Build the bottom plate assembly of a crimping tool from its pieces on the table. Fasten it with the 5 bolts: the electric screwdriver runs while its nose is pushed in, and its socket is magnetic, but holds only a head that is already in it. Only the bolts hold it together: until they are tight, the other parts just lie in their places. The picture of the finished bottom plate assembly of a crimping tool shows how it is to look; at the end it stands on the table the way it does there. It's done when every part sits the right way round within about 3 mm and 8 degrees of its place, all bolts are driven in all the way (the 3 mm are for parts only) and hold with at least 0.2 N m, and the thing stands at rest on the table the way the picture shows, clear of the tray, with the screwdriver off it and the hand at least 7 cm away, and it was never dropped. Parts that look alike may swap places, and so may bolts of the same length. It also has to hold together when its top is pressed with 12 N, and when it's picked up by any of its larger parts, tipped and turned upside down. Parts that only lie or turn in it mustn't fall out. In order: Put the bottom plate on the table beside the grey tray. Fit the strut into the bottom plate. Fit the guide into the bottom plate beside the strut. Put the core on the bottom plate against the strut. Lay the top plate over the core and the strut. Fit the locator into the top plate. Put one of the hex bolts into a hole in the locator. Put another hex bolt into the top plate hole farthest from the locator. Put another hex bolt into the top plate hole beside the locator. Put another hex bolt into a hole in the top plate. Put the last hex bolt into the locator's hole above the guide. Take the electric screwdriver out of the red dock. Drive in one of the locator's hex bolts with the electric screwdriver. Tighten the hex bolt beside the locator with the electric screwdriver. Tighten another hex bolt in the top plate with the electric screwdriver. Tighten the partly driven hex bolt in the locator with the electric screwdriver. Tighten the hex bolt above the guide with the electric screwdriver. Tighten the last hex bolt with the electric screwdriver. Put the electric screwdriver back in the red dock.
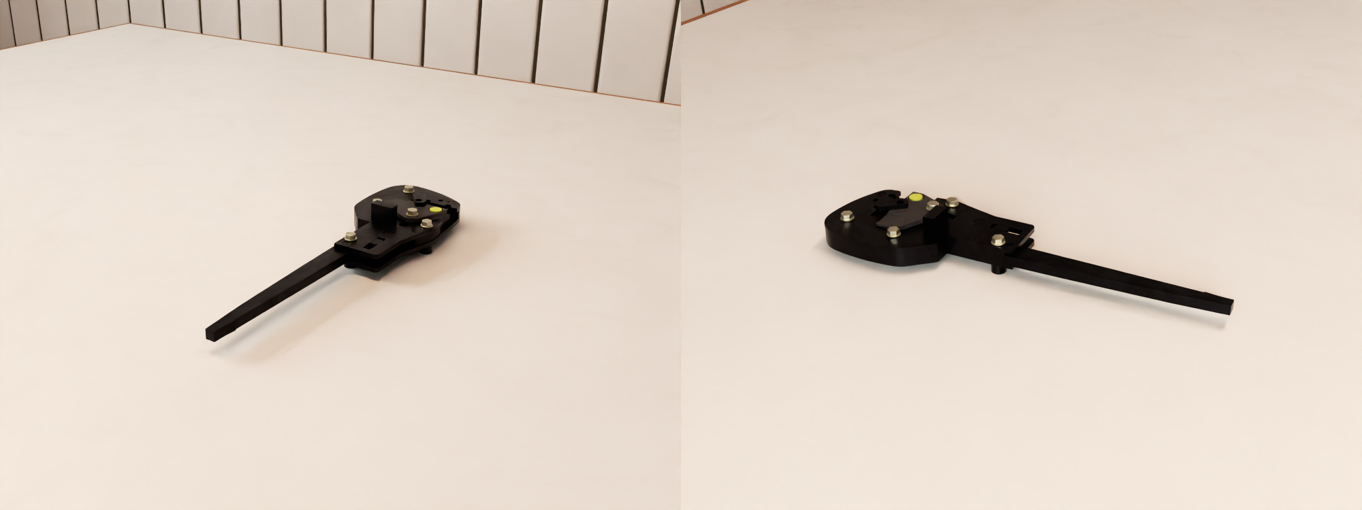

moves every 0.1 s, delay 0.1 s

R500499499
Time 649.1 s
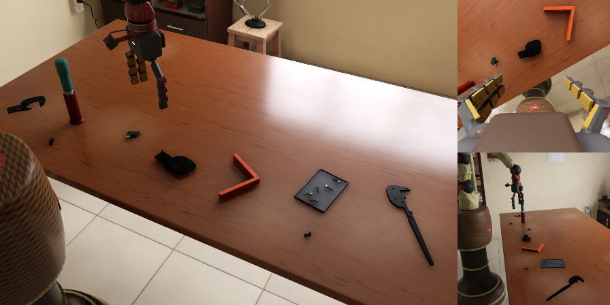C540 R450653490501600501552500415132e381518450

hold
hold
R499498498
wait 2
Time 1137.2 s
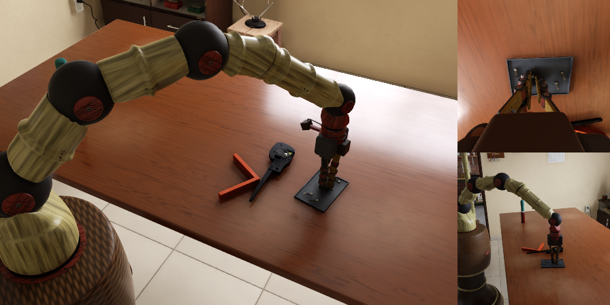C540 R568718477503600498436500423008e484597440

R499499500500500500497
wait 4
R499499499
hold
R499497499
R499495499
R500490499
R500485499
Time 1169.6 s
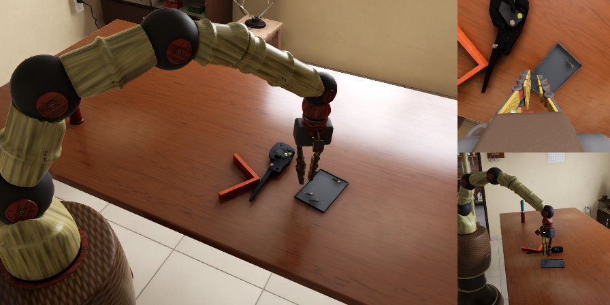C540 R554709475500600501600500502015e471589435

R500504488500498500500
R501505483500497500500
R500508482500497500500
R500508484
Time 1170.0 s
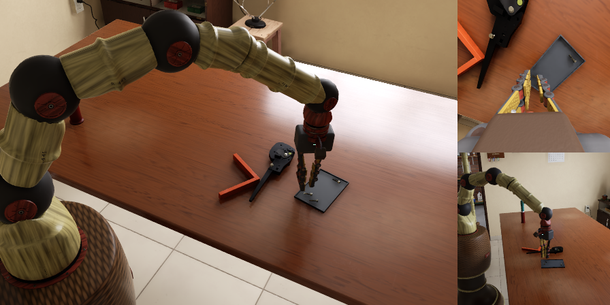C540 R555711469499600501600500506015e471590432

R500509490500499500500
R500508495
R499506499
R499503500
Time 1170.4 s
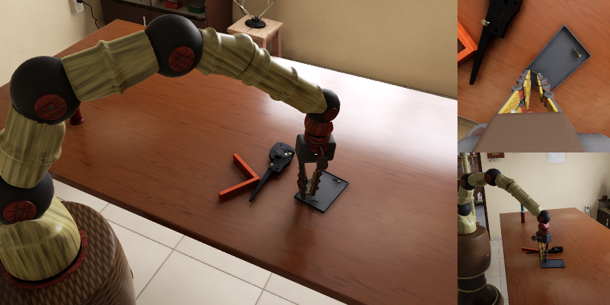C540 R555715466499600501600501506015e473591432

R499501500
hold
hold
hold
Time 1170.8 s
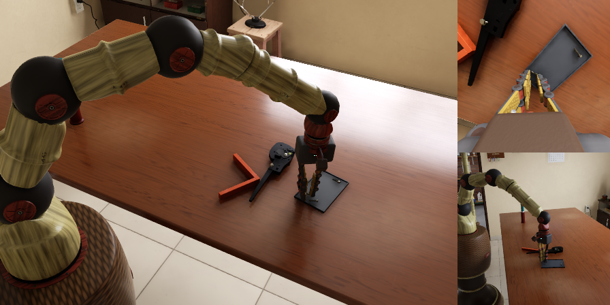C540 R555716467500600501600500506015e473591432

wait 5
R499500500
hold
R500500502
R501500505
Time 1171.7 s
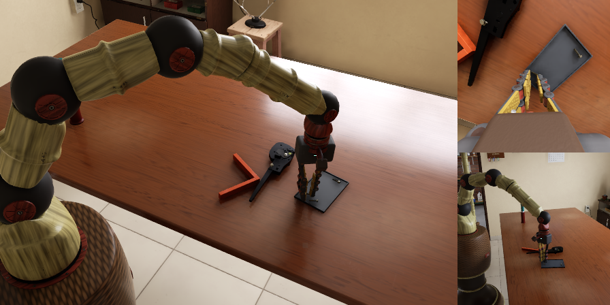C540 R555716467500600501600500506015e473592432

R501500507
R502500508
R502500508
R502500508
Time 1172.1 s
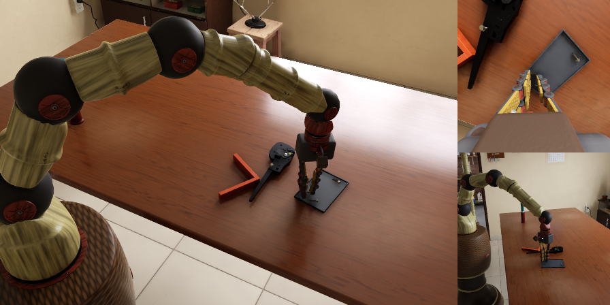C540 R556716470499600501600501507015e474593434

R502499508
R502498507
R502494505
R501490502
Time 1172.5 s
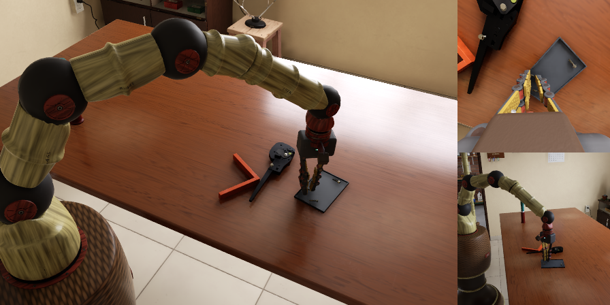C540 R557716473499600501600501506015e474594435

R500486501
R499484500
R499484500500498500500
R499486500500495500500
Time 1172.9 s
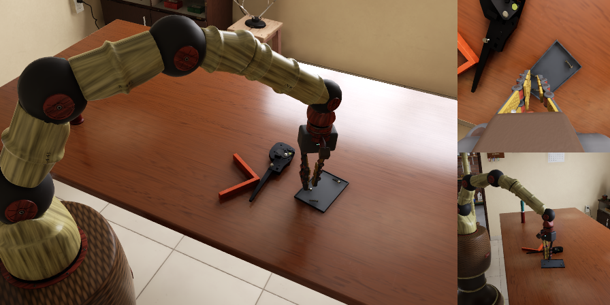C540 R557711474499600501600500507015e473591435

R498491500501488500500
R497495500501478501500
R496497500500470501500
R496498501500467501500
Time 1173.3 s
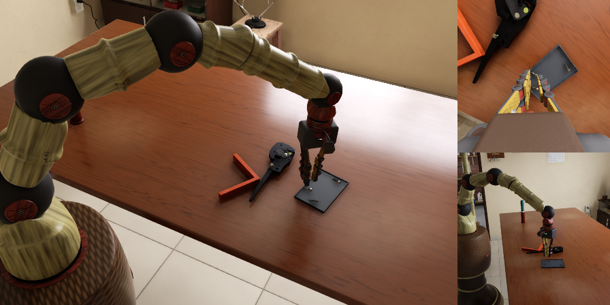C540 R557708474498600502596501529015e472590435

R495498502501466500500
R495498501502465501500
R495498501501465501500
R496499501501466501500e502508502
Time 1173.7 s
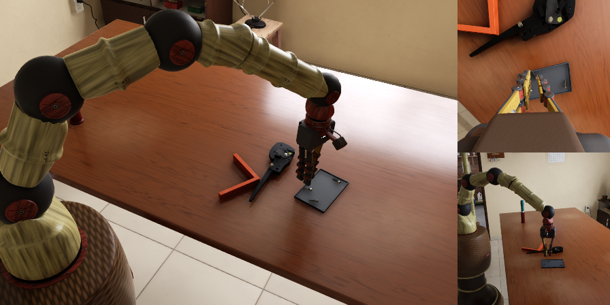C540 R555708475497600502570501571015e472590435

R496499501501471500500
R496499500501478500500
R498496500501486500500
hold
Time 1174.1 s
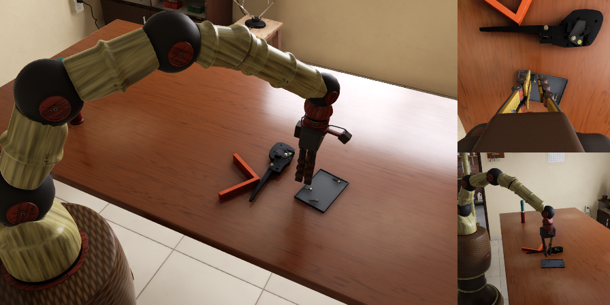C540 R554708476496600502538500592015e471590435

hold
hold
hold
hold
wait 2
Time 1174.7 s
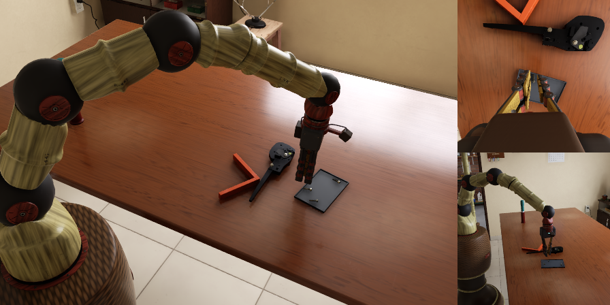C540 R554708476495600502536500593015e471590435

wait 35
R499499499500500500503
R501501498
R504503497500501500500
R509507495500503500500
R512510494500505500494
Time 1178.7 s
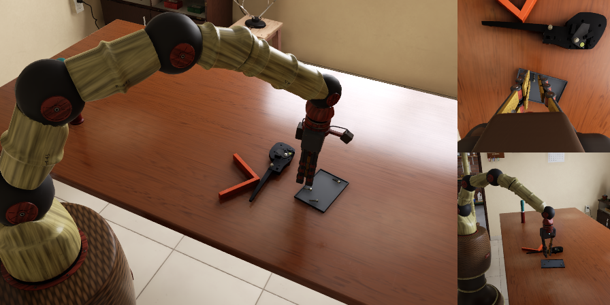C540 R556710475495600502538500592018e473592435

R511513493500504500500
R510512495501503500500
R505510496500502499505
R502507498500502499500
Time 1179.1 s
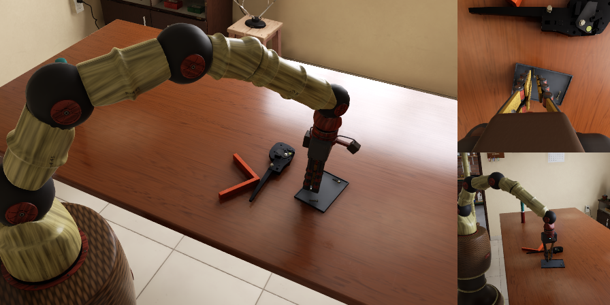C540 R560716473495600502542500591013e477597434

R500505500
R500503500
hold
R499499499
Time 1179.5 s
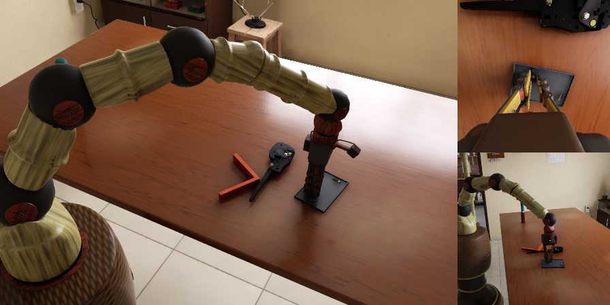C540 R560718473496600502543500590013e478598435

R499499499
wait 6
R499499500500500500493
hold
hold
hold
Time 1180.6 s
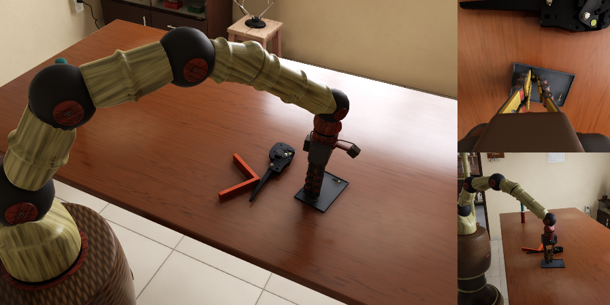C540 R560718473496600502543500590009e478598435

hold
hold
R499499499500500500497
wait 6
R499497499
R499495499
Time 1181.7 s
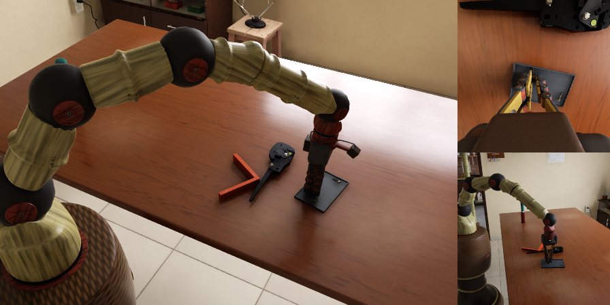C540 R560718473495600502543500590008e478598435

R499490499
R500485500
R500484500
R499488500
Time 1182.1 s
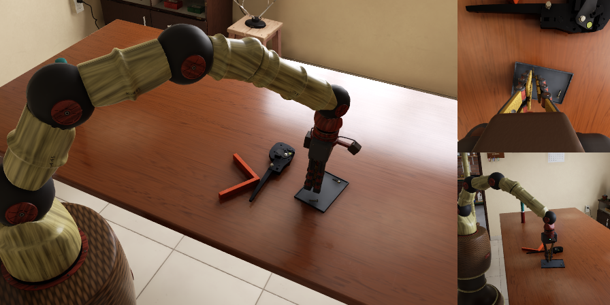C540 R560714473496600502543500590008e477596434

R499493499
hold
hold
hold
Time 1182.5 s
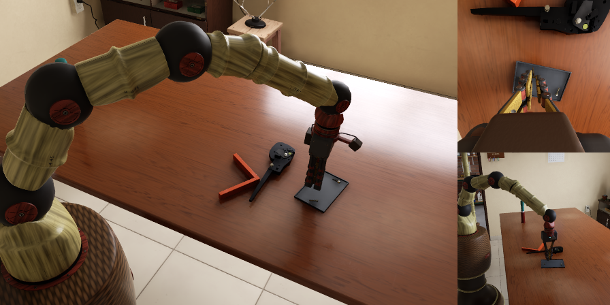C540 R560712473495600502543500590008e476595434

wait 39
R499495500
R499491500500500499500
R496486504499500496500
R492484509496500491500
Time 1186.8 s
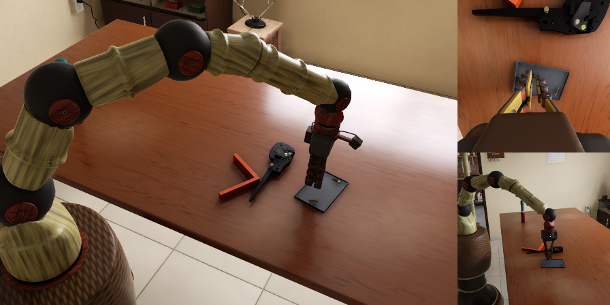C540 R560710474498600501543500590008e474593434

R485483518490501483500
R480484527486501475500
R476485534484501470500
R475487536484501468500
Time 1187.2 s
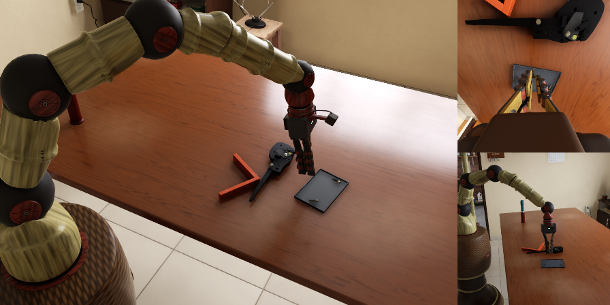C540 R552704484528595484545501589008e458585442

R475492536484501467500
R476496535484501467500
R476500534485501467500e474542543
R476503534485501467500
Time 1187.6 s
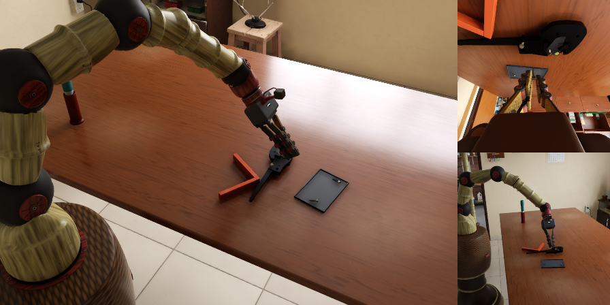C540 R542702498566567465547500588008e444593457

R475507534485501467500
R477506534485500468500
R480510526488500475500
R486512516493500483500
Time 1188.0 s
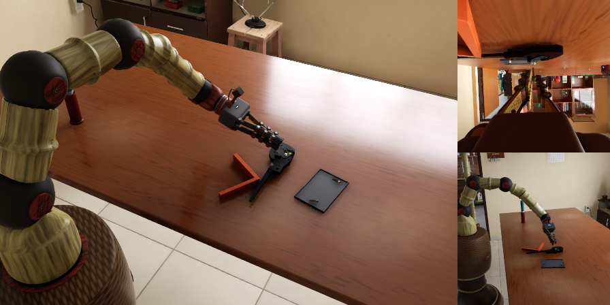C540 R532707512585527455547499588008e438616475

R494508506497499490500
R498507500
hold
hold
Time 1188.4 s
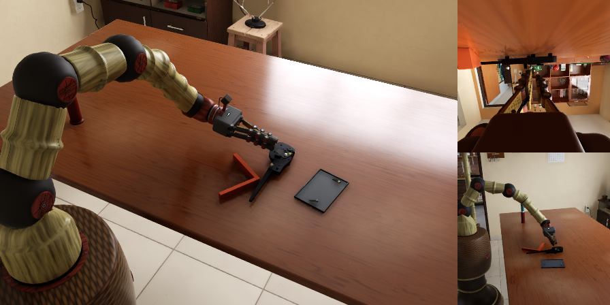C540 R531710514587519455546497589008e437623479

hold
hold
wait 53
R500500499500501500500
R501502499
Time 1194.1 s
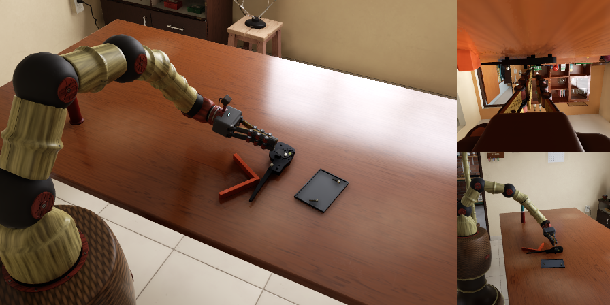C540 R531710514587519455546498589008e438623479

R502503499
R502501499
R501500499
R500500499
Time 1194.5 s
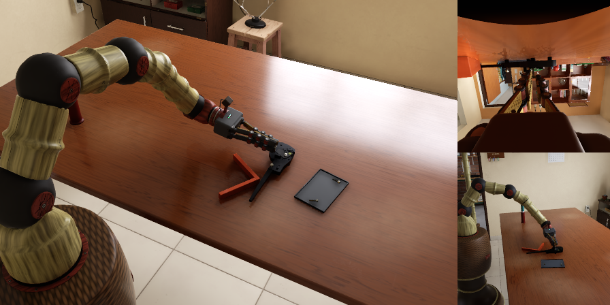C540 R531712514587519454547498588008e438625479

R499500499
R499500499
R499500499
R500501498
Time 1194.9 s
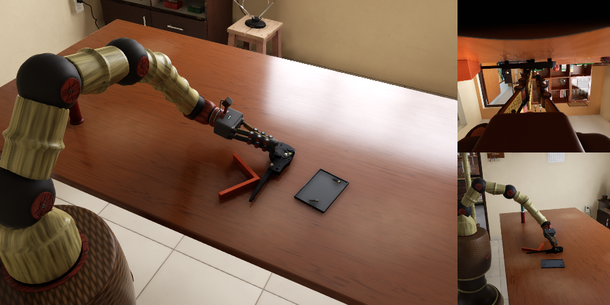C540 R531713514587519454547498588008e438625480

hold
hold
hold
hold
R499499499
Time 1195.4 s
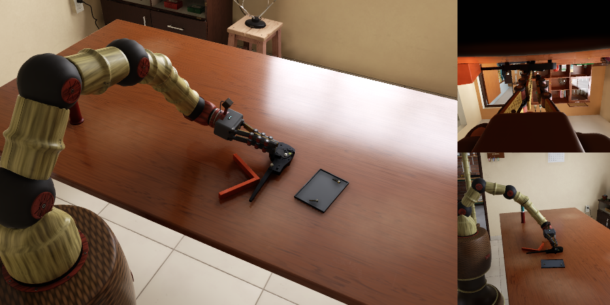C540 R531713514587519454547498588008e438625480

hold
hold
hold
hold
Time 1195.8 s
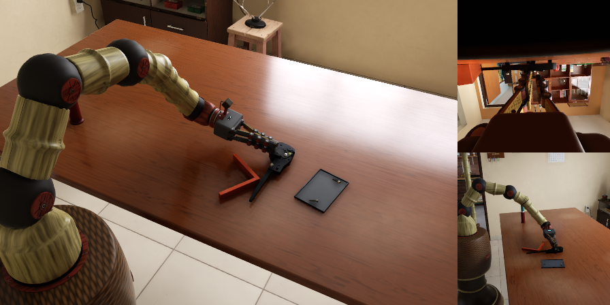C540 R531713514587518454547498588008e438626480

R500498499500500500507
hold
hold
hold
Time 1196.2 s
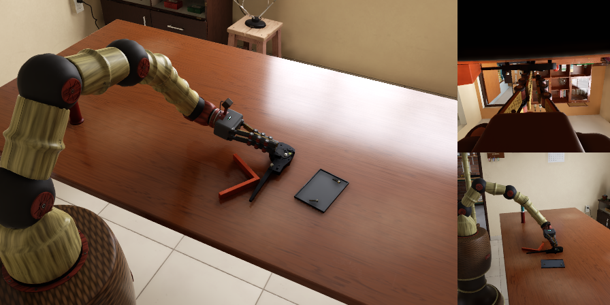C540 R531713514587518454547498588010e438626480

hold
hold
hold
hold
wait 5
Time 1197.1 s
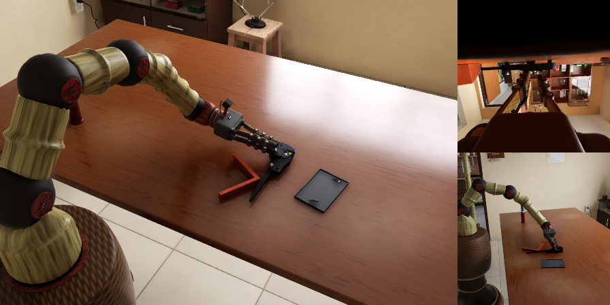C540 R531713514587518454547498588015e438626480

hold
hold
hold
hold
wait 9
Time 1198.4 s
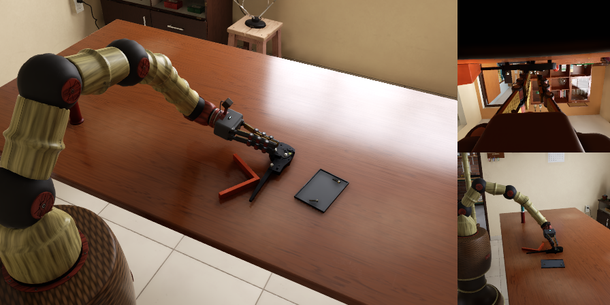C540 R531713514587518454547498588015e438626480

hold
hold
hold
hold
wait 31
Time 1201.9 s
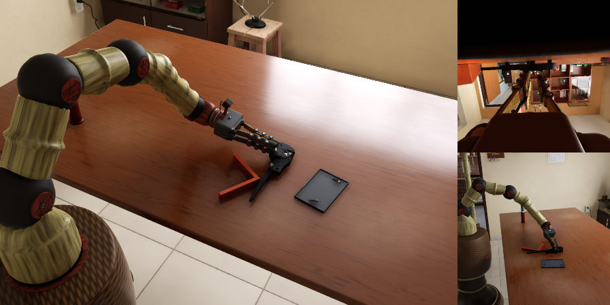C540 R531713514587518454547498588015e438626480

hold
hold
hold
hold
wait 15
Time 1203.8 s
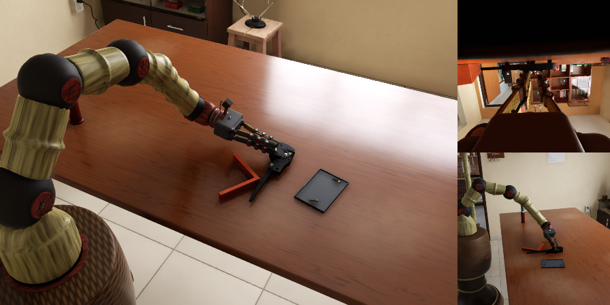C540 R531713514587518454547498588015e438626480

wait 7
R499498499
R497497500
R495495501
R493491502
R492487502
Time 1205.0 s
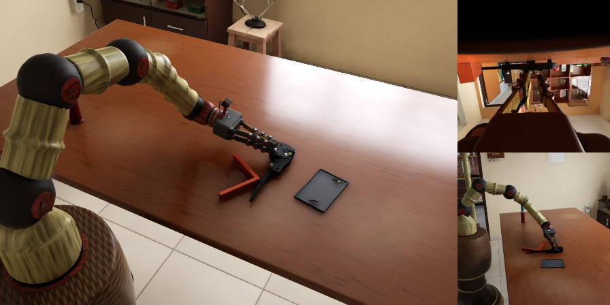C540 R530713515587518454547498588015e437625480

R492483502501501500500
R496482498505501503500
R501483490510502506500
R509487479516503510500
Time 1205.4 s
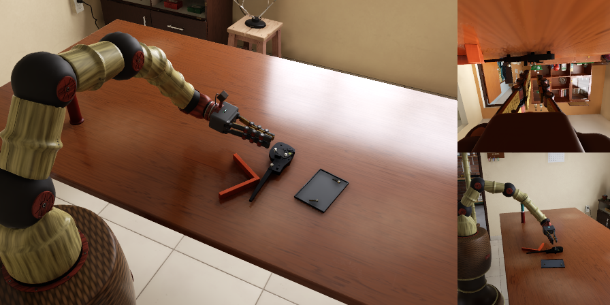C540 R528707515586523455548495588015e436616477

R515495470522505515500
R519499465526507519500
R520501464526509520500
R521502464526510521500
